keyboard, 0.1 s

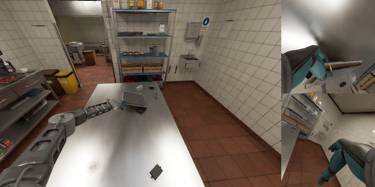R 449 418 32, 18 88 44, 35 -48 81, 96, tips 15 -12 123, 21 106 124, 4 106 126, -13 106 122. L -170 646 751, 41 10 91, 8 -99 7, 14, tips 13 -24 123, 22 -51 126, 2 -55 129, -13 -57 120. Base. Head 43 35. Camera 1525, 0 58 82, 100 0 0

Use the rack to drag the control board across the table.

R> x1 L> a8 s8 x14 index 0 -1 2
